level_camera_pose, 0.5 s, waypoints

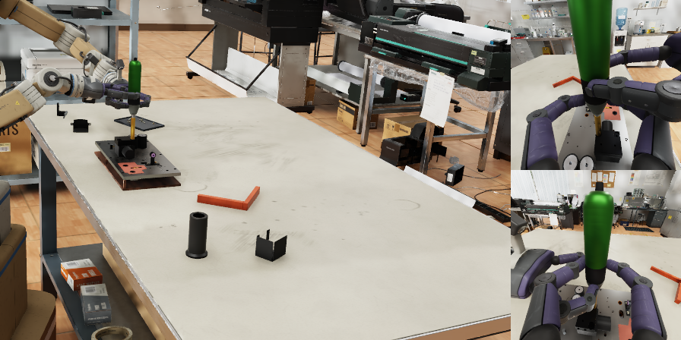R -299 481 1950, 84 17 51, 52 0 -85, 27, tips 0 -22 145, 0 21 146. L -289 518 1947, 51 18 -84, -86 0 -52, 25, tips 0 22 129, 0 -20 130. Base. Camera 1457, 3 33 94, 100 -8 0
R425620738584517551552500415027t500500500i500500500 L428630737551518416414500448025t500500500i500500500 B500500500

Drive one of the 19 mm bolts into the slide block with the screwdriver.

R425622738584518551552500414012t500526488i500459476 L428630737551518416414500448010t500484492i500526484
